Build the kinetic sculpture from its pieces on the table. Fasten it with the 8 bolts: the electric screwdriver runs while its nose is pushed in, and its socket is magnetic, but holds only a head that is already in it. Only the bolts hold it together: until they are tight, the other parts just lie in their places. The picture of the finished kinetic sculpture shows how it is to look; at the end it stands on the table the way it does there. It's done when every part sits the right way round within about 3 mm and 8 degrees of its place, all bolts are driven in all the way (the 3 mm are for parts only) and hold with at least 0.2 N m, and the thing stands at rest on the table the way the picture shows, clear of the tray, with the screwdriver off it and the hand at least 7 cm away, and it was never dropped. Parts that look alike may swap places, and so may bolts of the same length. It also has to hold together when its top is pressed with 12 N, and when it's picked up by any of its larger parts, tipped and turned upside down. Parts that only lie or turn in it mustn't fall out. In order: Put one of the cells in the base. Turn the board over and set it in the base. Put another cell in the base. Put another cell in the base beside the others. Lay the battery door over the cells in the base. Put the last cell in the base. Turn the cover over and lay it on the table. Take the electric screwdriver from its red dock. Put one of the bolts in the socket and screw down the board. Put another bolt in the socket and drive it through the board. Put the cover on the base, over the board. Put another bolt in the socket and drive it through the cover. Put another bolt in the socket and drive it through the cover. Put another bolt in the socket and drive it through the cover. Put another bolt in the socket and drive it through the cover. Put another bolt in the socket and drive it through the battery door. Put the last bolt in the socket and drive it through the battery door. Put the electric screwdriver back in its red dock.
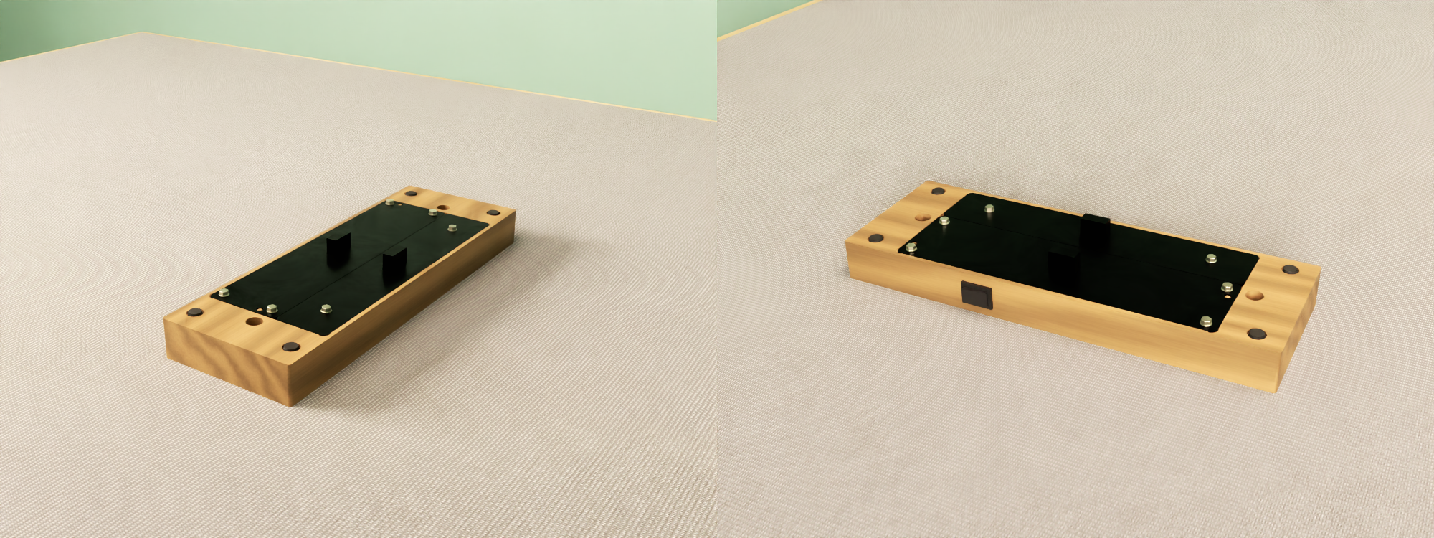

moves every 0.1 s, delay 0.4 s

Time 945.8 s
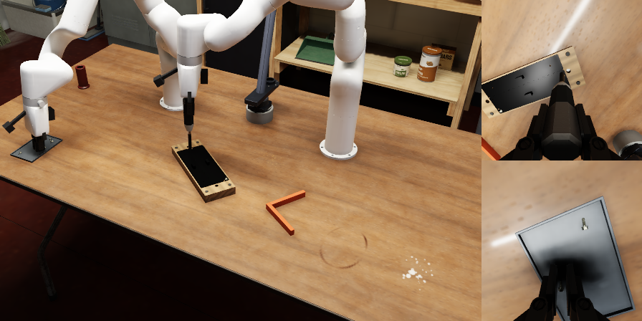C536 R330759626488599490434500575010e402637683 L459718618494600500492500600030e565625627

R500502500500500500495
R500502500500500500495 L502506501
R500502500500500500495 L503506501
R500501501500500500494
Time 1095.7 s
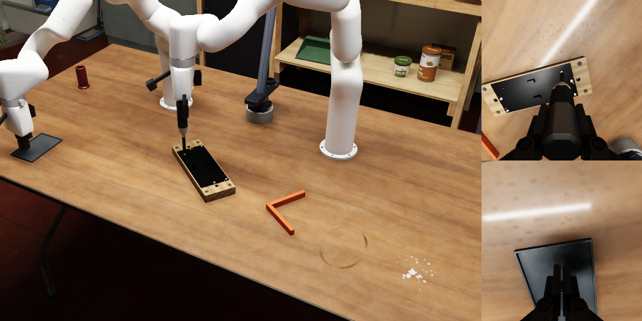C536 R320755622497600496419500559002e399643674 L455716611495600499482500598030e560626627

R551483493495523487500 L493460467508521515500
R552485492495524486500 L492459466507521517500
R553486492496524485500 L491461468506519517500
R552486491497523484500 L490464469505516516500
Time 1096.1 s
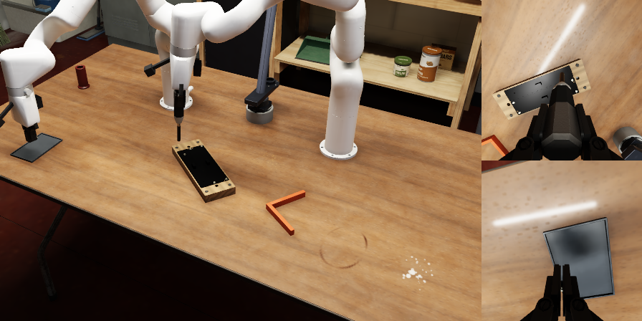C536 R331745620501600493426506567002e406637678 L454702606486599506496493600030e565625625

R551485492497524484500 L489477477503512512500
R549486492498524484500 L490495488
R550487491499523483500 L492507499
R553487490500522482500 L496505500
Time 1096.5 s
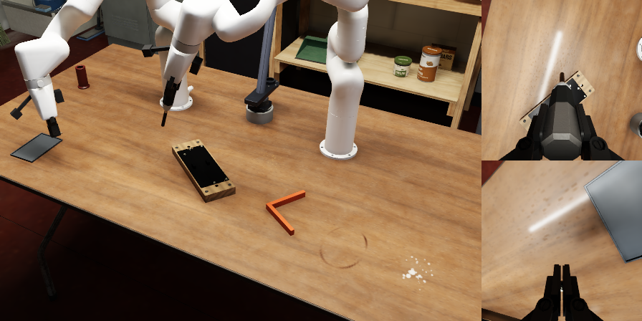C536 R353739617516597483457523587002e415630685 L450686592467592523527486595030e568624622

R553486490501521482500
R552488491502521481500 L501499500
R550489492503521480500
R550487492503520480500
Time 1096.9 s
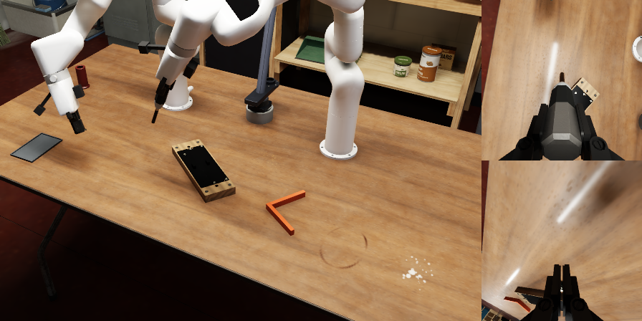C536 R374733613531591472496531595002e423626692 L446684588463589527535486593030e564625621

R552486492504519480500
R553487491505518479500
R553491490505516481500
R548495489504512485500
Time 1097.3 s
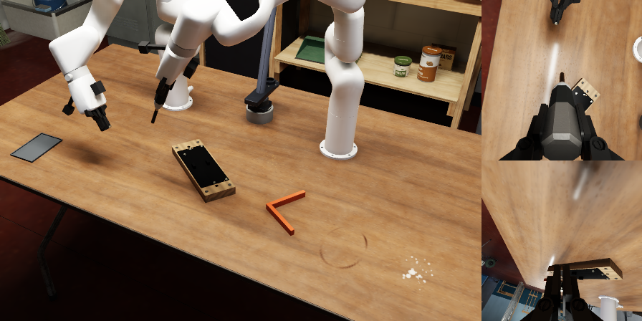C536 R396728609545581463533523591002e430624698 L446684588462589527535487593030e564625621

R538499491502507491500
R524503494501503496500
R511504496
R505502498
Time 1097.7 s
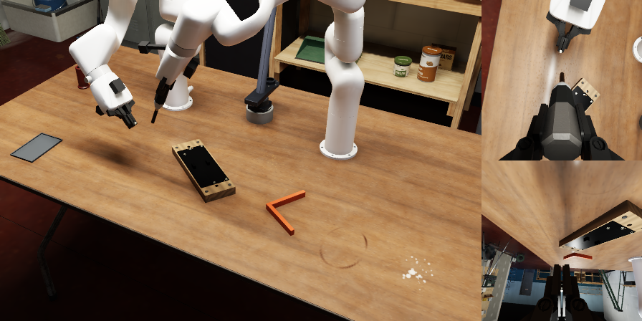C536 R418724605556570456559505581002e436623704 L447684588462589527535487593030e564625621

hold
hold
hold
hold
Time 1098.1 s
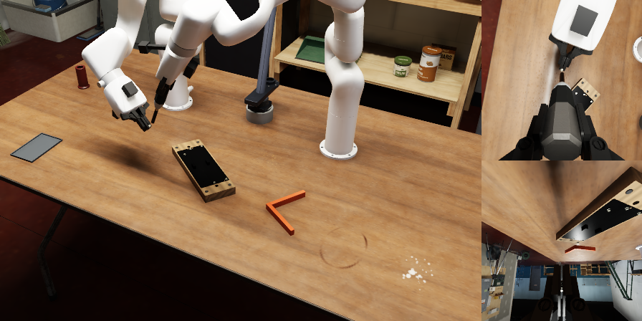C536 R427725602558568454562500578002e438623705 L447684588462589527535487593030e564625621

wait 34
L499499500
L497502501
L495505503
L495506504
L497504503
L498502501
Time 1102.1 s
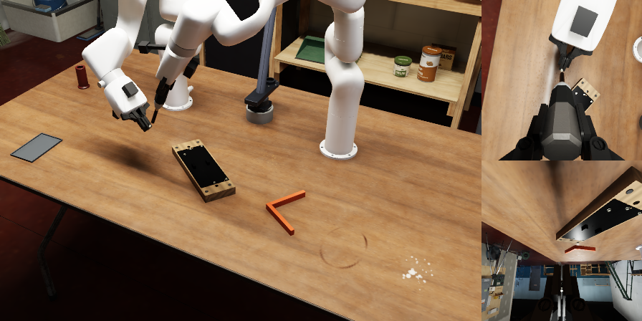C536 R427724602558568454562500578002e438623705 L446684588462589527535487593030e564625621

L499503501
L499502500
L499501500
hold
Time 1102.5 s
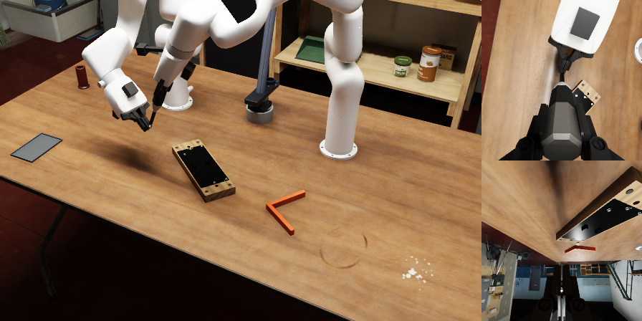C536 R427724602558568454562500578002e438623705 L445686589462589527535487593030e563626621

L500500500
L500501500502494499500
L500501500505487497500
L500501501506484495500
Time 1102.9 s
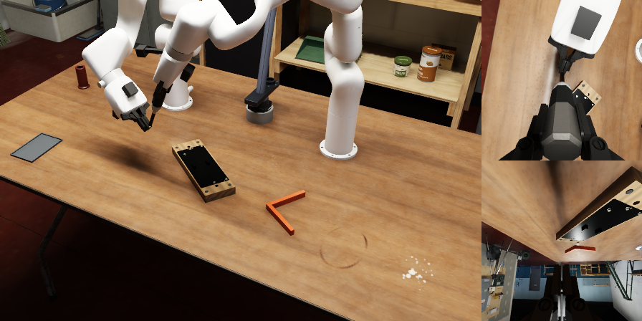C536 R427724602558568454562500578002e438623705 L444687589462589527535487593030e562626621

L500500501506483495500
L500500501507483495500
L500500501507483496500
L499500501506483496500
